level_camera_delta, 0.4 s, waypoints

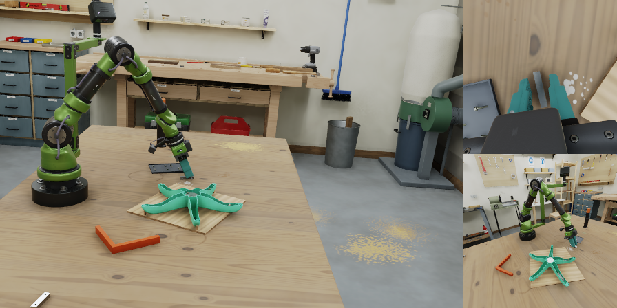R -117 599 1643, 38 92 10, 26 0 -97, 26. Camera 626, 2 30 95, 100 -7 0

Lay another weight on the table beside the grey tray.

R498493495496527526536
